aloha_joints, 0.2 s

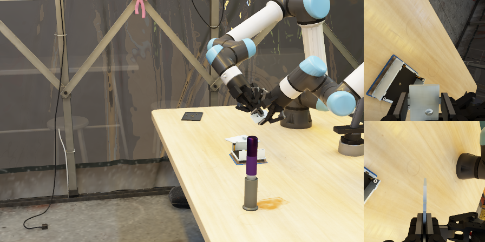R joints 22 14 102 99 47 -26, 410 41 202, -46 54 -70, -46 53 71, 2. L joints 14 -9 144 174 65 63, 418 90 201, 46 -54 -70, 46 -54 71, 40. Camera 979 1712 656, -16 -95 -27, -99 17 -1
[0.240, -0.155, 2.512, 3.040, 1.136, 1.096, 0.46, 0.382, 0.248, 1.782, 1.722, 0.826, -0.446, 0.03]

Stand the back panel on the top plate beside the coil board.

[0.240, -0.150, 2.511, 3.043, 1.135, 1.096, 0.37, 0.383, 0.247, 1.782, 1.721, 0.825, -0.447, 0.00]
